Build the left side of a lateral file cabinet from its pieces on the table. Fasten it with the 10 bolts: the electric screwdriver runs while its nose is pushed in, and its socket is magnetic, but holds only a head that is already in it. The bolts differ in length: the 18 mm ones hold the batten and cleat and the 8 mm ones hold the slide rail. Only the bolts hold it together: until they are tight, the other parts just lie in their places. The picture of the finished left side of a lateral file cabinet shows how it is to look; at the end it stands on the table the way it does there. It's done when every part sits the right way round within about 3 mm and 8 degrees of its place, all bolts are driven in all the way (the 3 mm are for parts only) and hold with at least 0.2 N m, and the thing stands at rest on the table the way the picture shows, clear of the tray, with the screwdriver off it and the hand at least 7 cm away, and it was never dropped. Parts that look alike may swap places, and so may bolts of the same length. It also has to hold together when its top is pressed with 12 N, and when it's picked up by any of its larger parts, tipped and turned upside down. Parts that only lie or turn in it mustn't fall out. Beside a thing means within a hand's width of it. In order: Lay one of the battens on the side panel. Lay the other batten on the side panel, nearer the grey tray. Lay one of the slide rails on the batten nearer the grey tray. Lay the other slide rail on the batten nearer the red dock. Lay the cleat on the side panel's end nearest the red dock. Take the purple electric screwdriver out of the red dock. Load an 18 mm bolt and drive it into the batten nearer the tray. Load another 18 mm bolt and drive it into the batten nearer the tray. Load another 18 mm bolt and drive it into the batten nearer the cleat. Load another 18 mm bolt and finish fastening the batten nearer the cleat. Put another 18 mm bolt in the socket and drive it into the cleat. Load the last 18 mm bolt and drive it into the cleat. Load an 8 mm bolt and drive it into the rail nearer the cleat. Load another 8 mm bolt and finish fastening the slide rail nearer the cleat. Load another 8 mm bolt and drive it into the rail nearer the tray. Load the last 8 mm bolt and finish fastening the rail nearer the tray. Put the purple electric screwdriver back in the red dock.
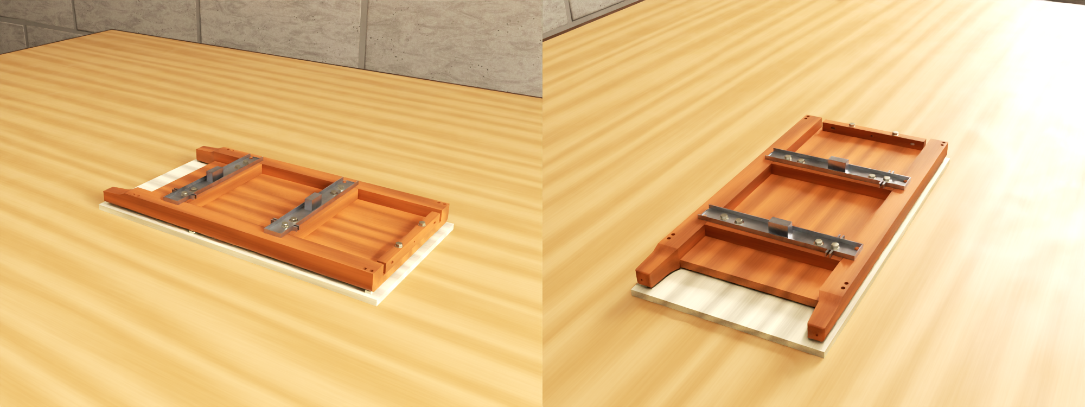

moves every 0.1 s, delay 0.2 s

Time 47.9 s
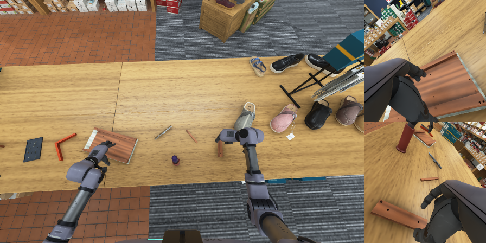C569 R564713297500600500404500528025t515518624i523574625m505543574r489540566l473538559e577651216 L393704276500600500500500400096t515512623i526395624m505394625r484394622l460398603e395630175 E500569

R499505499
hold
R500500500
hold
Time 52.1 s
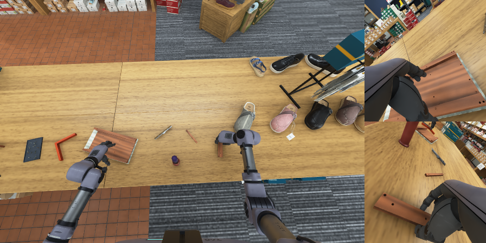C569 R561714296500600500404500528016t515525624i522568625m505543574r489540566l473538559e572647216 L390700277500600500500500400096t515512623i526395624m505394625r484394622l460398603e391626176 E500569

Rt500501500i500499500
Rt500506499i499494499m500500498r500500499l500500499
Rt501510498i499490497m500500497r500500497l500500497
Rt501512497i499488496m500500497
Rt501513497i499487496m500500497r500500497
Rm500500497r500500497l500500498
Rt502513497m500500497l500500498
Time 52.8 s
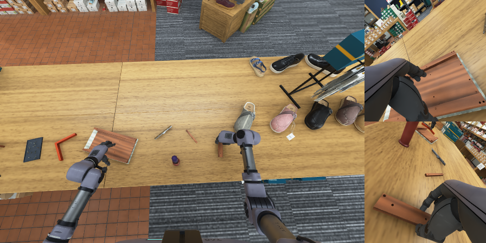C569 R561714296500600500404500528013t515527624i522565625m505543571r489540563l473538557e572647216 L390700277500600500500500400096t515512623i526395624m505394625r484394622l460398603e391626176 E500569

Rt503513497m500500497r500500497l500500498
Rm500500497r500501497l500501498
Rm500500497l500501498
Rm500500497r500501498l500501498
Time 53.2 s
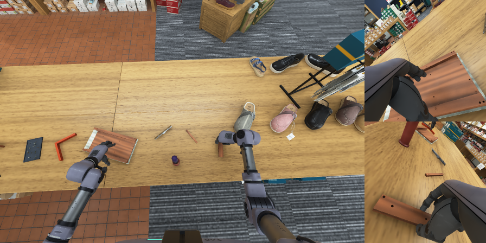C569 R561714296500600500404500528012t514527624i522565625m505543568r489540560l473538555e572647216 L390700277500600500500500400096t515512623i526395624m505394625r484394622l460398603e391626176 E500569

Rr500501498l500501498
Rm500501498
Rr500501499l500501499
Rm500501499r500502499
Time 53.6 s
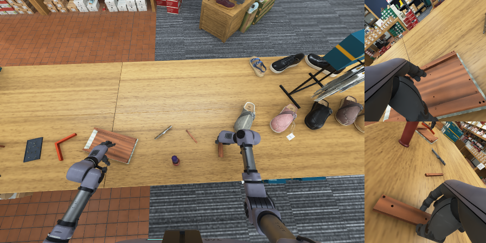C569 R561714296500600500404500528012t514527624i522565625m505544564r488541556l472539552e572647216 L390700277500600500500500400096t515512623i526395624m505394625r484394622l460398603e391626176 E500569

Rt503513497
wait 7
Rt504513496
hold
hold
Rt503513497
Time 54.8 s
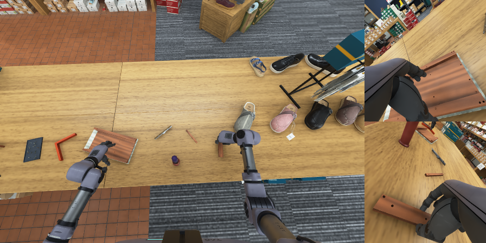C569 R561714296500600500404500528013t514527624i522565625m505545563r488543555l472540551e572647216 L390700277500600500500500400096t515512623i526395624m505394625r484394622l460398603e391626176 E500569

Rt502513497
hold
hold
hold
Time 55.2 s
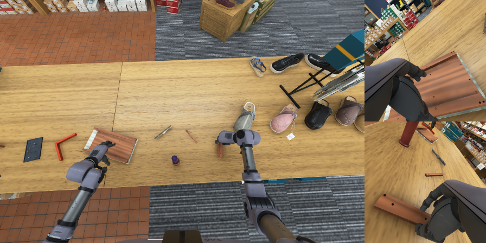C569 R561714296500600500404500528013t515527624i522565625m505545563r488543555l472540551e572647216 L390700277500600500500500400096t515512623i526395624m505394625r484394622l460398603e391626176 E500569

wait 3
Lm500507500r500502500
Lm500533494r502520501l502508504
Lm500555473r504552487l508536505
Li500501500m500551457r505562457l512560485
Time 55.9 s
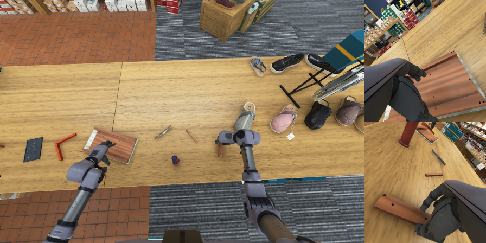C569 R561714296500600500404500528013t515527624i522565625m505545563r488543555l472540551e572647216 L390700277500600500500500400096t515512623i526395624m505395625r484394622l460398603e391626176 E500569

Lm500528461r503542447l510553458
Lm500509478r500514460l505527455
Lm500503491
Lm500501494r500500495l500499490
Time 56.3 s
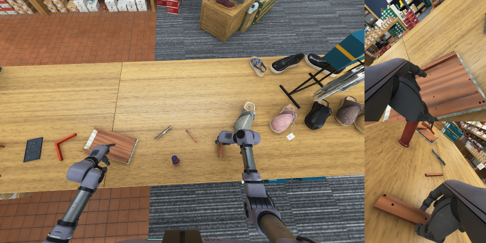C569 R561714296500600500404500528013t515527624i522565625m505545563r488543555l472540551e572647216 L390700277500600500500500400072t515512623i526396625m505455586r489459584l473458589e391626176 E500569

Lm500500496r500500498l500500496
Ll500500497
hold
Lt500499500i500502501
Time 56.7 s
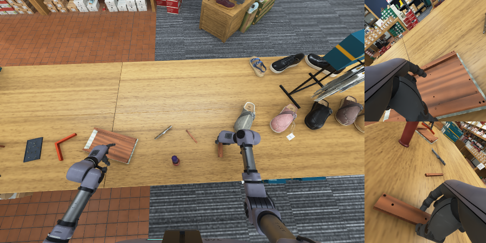C569 R561714296500600500404500528013t515527624i522565625m505545563r488543555l472540551e572647216 L390700277500600500500500400071t515512623i526396624m505457575r489460566l473463561e391626176 E500569

R496493500499501501500 L503499501501501496500t500496501i499508501
R490484501498502501500 L508498503503502490500t500493501i499512501
R482477503493505504500 L518494506504503483500t500491501i499512500
R477476506488510508500 L530491509505504479500t500490501i499510500
R474476508485513510500 L539489513505504477500t500489500i499510500
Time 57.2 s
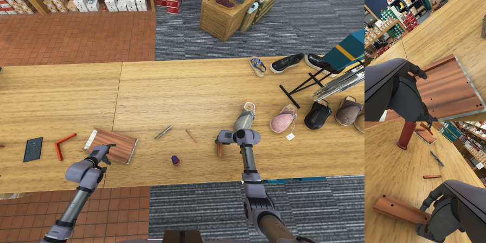C569 R559711297499600499404500529013t515527624i522565625m505545563r488543555l472540551e571647216 L392700278507600502498502400063t515508624i525404626m505457574r489460566l473463559e389625176 E500569

R473479506484513512500 L542489513505504477500t500489500i499511500
R472481505484513513500 L543488512504504477500t500489500i499511500
R473483506485513514500 L544487512504504477500t500489500i500505500
R473484506486514514500 L544487514504504477500t500490500i500505500
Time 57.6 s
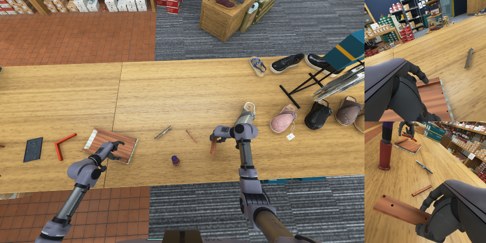C569 R548701298483597480411494546013t515527624i522565625m505545563r488543555l472540551e568647220 L409696282538592508495510401043t515495624i524417626m505457574r489460566l473463559e387624179 E500569

R473485505487514515500 L544488516503504478500t500497500i500506499m500500499r500500499
R473486504488513516500 L544489515502504478500t501488499i499517497m500500497r500500497l500499498
R473486504489514516500 L546489514502504478500t502477495i498526493l500500497
R474487504490514516500 L546489514502504478500t500499500i501495501m500500499r500500499l500500499
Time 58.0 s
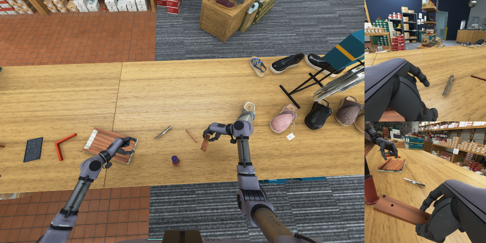C569 R535694300459585466424489564013t515527624i522565625m505545563r488543555l472540551e566647223 L428690288566574509494518402028t515484625i523425626m505457574r489460566l473463559e392630184 E500569

R473488502490513518500 L547490514502504478500t499507501m500500502r500500502l500500502
R474488502491514519500 L548491515502504477500
R474488502492514518500 L548491515502505477500
R475489501493514518500 L545492514501505477500i500499500
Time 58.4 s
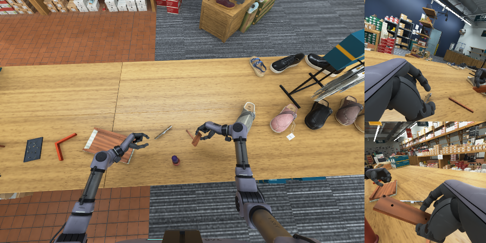C569 R522687302433565465442484580013t515527624i522565625m505545563r488543555l472540551e564648221 L449684294587549507495522403018t516477624i522431625m505457572r489460564l473463558e405640191 E500569

R476490501494514519500 L539493514500504477500
R477491501495513519500 L529494511500503480500
R478492501496513519500 L517496506500503485500
R479494500497514519500 L507499502500502491500
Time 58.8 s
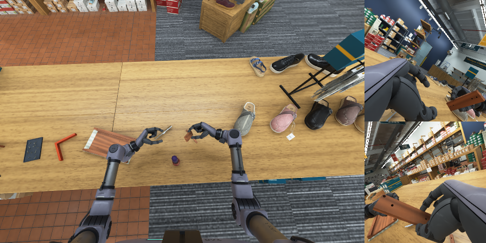C569 R510681303412540475465480592013t515527624i522565625m505545563r488543555l472540551e559649214 L469680300599516501497526403025t515482624i523426626m505457574r489460566l473462560e420647203 E500569

R481495500497514519500 L503500500
R488497499498511516500 L501500500
R493498499500508512500 L500500501500500500500
R497500499500505507500
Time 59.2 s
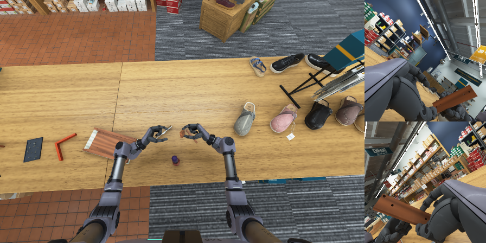C569 R501677304401512493490479597013t515527624i522565625m505545563r488543555l472540551e553650208 L474678301600500499499526403025t515482624i523426626m505457574r489460566l473462560e425648208 E500569

R499501500500502503500
hold
hold
hold
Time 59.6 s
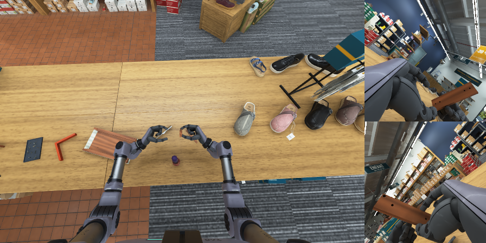C569 R499676304400500501501479598013t515527624i522565625m505545563r488543555l472540551e552650206 L474678302600500499499526403025t515482624i523426626m505457574r489460566l473462560e425648209 E500569

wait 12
Rt503513497
hold
hold
hold
hold
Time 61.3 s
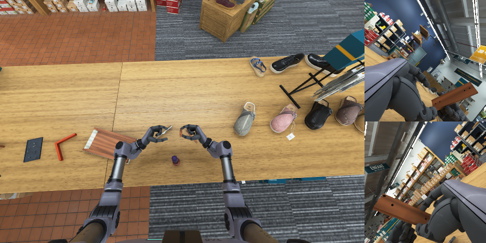C569 R499676304400500501500479598013t515527624i522565625m505545563r488543555l472540551e552650207 L474678302600500499499526403025t515482624i523426626m505457574r489460566l473462560e424648209 E500569

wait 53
L501500500
Rt502513497 L509495499
L520489498499500499500
L533486499498499499500
L539485500498499499500
L534487500
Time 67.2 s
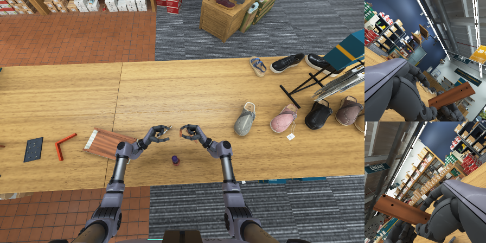C569 R499676304400500501500479598013t515527624i522565625m505545563r488543555l472540551e552650207 L478676301600500499499526403025t515482624i523426626m505457574r489460566l473462560e428648207 E500569

L525492500
L513497500499500500500
L506499500
hold
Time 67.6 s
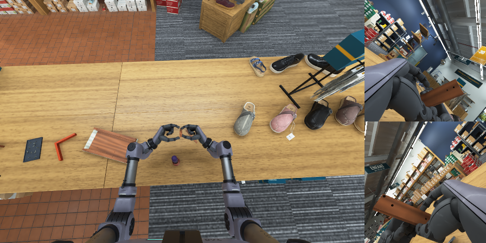C569 R499676304400500500500479598013t515528624i522565625m505545563r488543555l472540551e552650207 L493671301600499499500524403025t515482624i523426626m505457574r489460566l473462560e440650203 E500569

hold
Lt500498500i500501500
Lt500495500i500504500
Lt500494500i500505500
Lt500495500i500505500
